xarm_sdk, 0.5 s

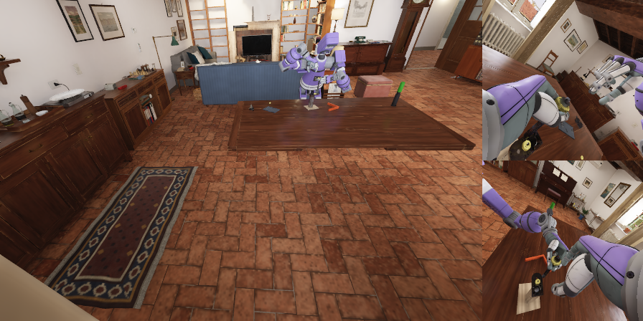R 524 -181 1108, -3 9 -100, 34 94 7, 28, tips 15 17 124, 15 77 125, 6 44 74, -10 40 66. L 532 -126 1031, -30 -94 -19, -95 31 -2, 0, tips 16 -42 123, 16 -55 124, 7 -45 62, -10 -43 56. Base. Camera 2521 -705 1571, -80 -7 -59, -5 100 -5
right.set_servo_cartesian([524.4, -181.2, 1108.1, 175.7, -3.5, 160.3])
right.set_gripper_position(251)
right.move_thumb(15.1, 16.8, 124.5)
right.move_index(14.8, 76.8, 125.3)
right.move_middle(6.3, 43.5, 74.1)
right.move_ring(-10.0, 40.2, 65.9)
left.set_servo_cartesian([532.5, -125.6, 1031.0, -172.9, -79.2, -115.0])
left.set_gripper_position(0)
left.move_thumb(16.5, -41.9, 122.6)
left.move_index(16.4, -55.1, 123.8)
left.move_middle(6.9, -44.9, 62.4)
left.move_ring(-10.0, -43.2, 55.9)
base.move(0.0, 0.0, 0.0)

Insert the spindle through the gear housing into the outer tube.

right.set_servo_cartesian([543.9, -153.5, 1093.0, 180.2, 0.1, 163.7])
right.move_thumb(14.9, 16.9, 124.7)
right.move_index(14.6, 76.7, 125.7)
right.move_middle(6.2, 43.5, 74.2)
right.move_ring(-10.0, 40.3, 65.8)
left.set_servo_cartesian([527.9, -166.1, 1025.0, -177.8, -85.7, -108.2])
left.move_thumb(17.2, -49.0, 120.2)
left.move_index(17.4, -48.7, 121.8)
left.move_middle(6.8, -44.4, 63.1)
left.move_ring(-10.4, -43.0, 55.8)
base.move(-0.1, 0.0, 0.0)
